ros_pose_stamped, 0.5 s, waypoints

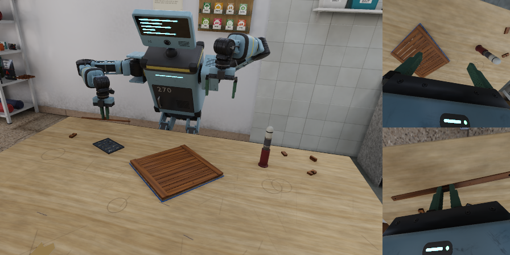R 365 -335 80, 0 0 -100, -14 99 0, 17. L 480 345 329, 0 0 -100, 0 100 0, 110. Base. Camera 1577 457 646, -89 -19 -41, -23 97 4
right_pose: {position: {x: 0.3651, y: -0.3347, z: 0.0801}, orientation: {x: 0.068, y: -0.998, z: -0.001, w: 0.002}}
right_gripper: {position: 0.0166}
left_pose: {position: {x: 0.4796, y: 0.3450, z: 0.3288}, orientation: {x: 0.001, y: 1.000, z: 0.002, w: 0.002}}
left_gripper: {position: 0.1100}
base: {forward: 0.0000, left: 0.0000, turn_left: 0.000}

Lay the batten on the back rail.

right_pose: {position: {x: 0.3651, y: -0.3342, z: 0.0804}, orientation: {x: 0.067, y: -0.998, z: -0.001, w: 0.001}}
right_gripper: {position: 0.0088}
left_pose: {position: {x: 0.4796, y: 0.3457, z: 0.3285}, orientation: {x: 0.001, y: 1.000, z: 0.001, w: 0.002}}
base: {forward: -0.0013, left: 0.0492, turn_left: 0.000}
